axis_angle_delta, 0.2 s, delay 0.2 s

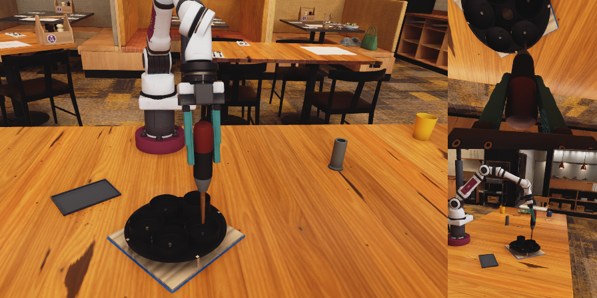R 533 107 222, 32 4 -95, -11 99 1, 37. Camera 1101 59 519, -89 13 -44, 13 99 4

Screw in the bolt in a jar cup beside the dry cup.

position: -0.4 0.1 -1.5; gripper: 2.7
